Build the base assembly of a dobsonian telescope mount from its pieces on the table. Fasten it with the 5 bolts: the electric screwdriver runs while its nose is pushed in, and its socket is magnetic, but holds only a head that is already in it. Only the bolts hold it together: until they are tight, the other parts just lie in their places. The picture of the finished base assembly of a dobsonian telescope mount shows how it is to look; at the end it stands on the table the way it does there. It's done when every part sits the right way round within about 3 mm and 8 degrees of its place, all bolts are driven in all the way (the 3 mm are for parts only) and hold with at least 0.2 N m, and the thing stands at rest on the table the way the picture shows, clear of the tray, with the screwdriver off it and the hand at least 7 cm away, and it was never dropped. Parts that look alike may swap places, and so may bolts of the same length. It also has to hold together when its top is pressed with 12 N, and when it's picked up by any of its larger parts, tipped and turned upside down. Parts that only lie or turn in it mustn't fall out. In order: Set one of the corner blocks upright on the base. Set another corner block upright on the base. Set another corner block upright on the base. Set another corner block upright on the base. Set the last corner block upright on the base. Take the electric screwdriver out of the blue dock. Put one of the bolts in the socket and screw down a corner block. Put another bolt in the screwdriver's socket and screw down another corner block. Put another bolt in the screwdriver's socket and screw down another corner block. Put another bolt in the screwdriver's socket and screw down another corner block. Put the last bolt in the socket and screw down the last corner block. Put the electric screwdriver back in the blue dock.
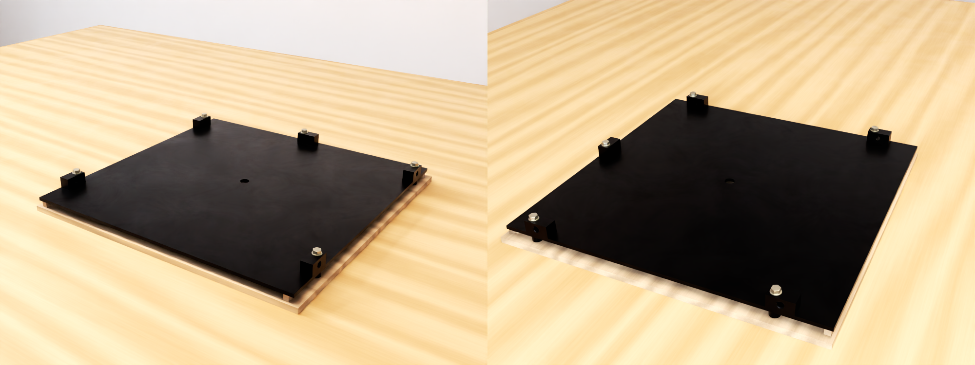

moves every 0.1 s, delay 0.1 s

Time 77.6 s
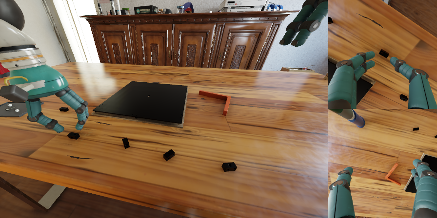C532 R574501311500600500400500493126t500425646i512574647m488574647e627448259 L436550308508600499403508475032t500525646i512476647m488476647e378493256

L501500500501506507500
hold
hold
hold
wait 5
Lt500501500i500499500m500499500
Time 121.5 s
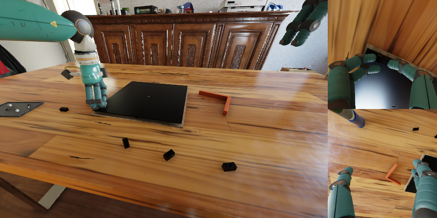C532 R574501311500600500400500493126t500425646i512574647m488574647e627448259 L442556343500600500483500599018t500519632i512480634m488488630e402489280

Lt500506498i500491498
Li500495497
Lt500500499i500501499
Li500503499
Li500503500
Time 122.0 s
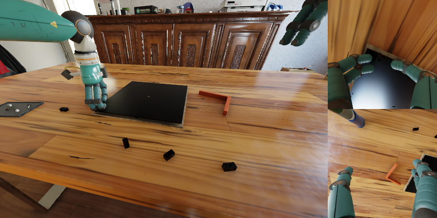C532 R574501311500600500400500493126t500425646i512574647m488574647e627448259 L442556343500600500483500599033t500525630i512473631m488477630e402489280

Li500502500
hold
Li500501500
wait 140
L500498500
L499495500
L501490498t500501500i500499500m500499501
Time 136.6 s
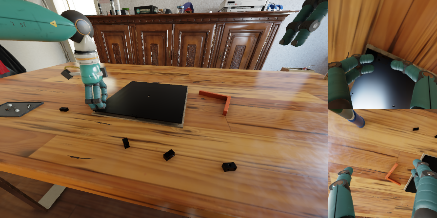C532 R574501311500600500400500493126t500425646i512574647m488574647e627448259 L442555343500600500483500599032t500525630i512476631m488476630e402489280

L504486495
L508483489t500502499i500498500m500497500
L513483480499501500500m500498500
L519486471t500503500i500498500m500497500
L525490464499502500500t500502500i500498500
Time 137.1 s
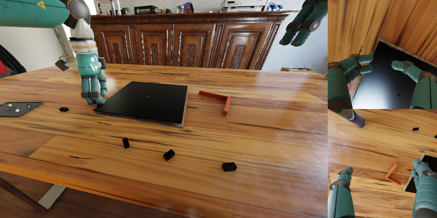C532 R574501311500600500400500493126t500425646i512574647m488574647e627448259 L446547336500600500484500599036t500527629i512474631m488474631e399486279

L528493460t500503500i500497500m500497500
L529496458500502500500i500498500m500498500
L528500458t500502500i500498500m500498500
L528504458499502499500
L526506461i500499500m500499500
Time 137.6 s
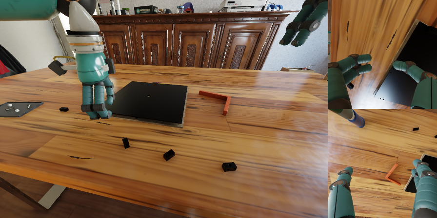C532 R574501311500600500400500493126t500425646i512574647m488574647e627448259 L460545317499600501487499599042t500530629i512471631m488471631e397488277

L522507466499501500500
L518507474499501500500
L513505483
L507503490500501500500
hold
